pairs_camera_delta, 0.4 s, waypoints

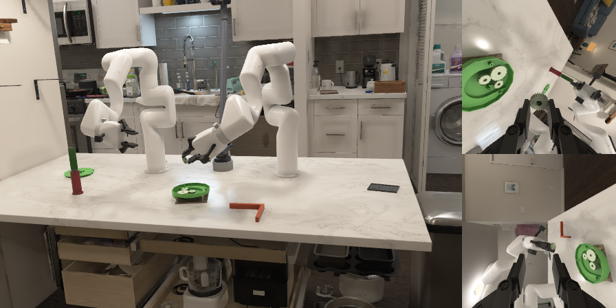R -389 -60 1759, 80 21 -56, -6 96 28, 41. L -155 6 1725, -79 48 38, -61 -67 -42, 27. Camera 603, -5 -97 -24

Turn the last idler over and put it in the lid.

R: position x=-81 y=-17 z=+48 rotation rx=+23.0 ry=+2.6 rz=+0.2 grip=+5 | L: position x=-3 y=+30 z=+43 rotation rx=-18.3 ry=+16.7 rz=-11.8 grip=-10
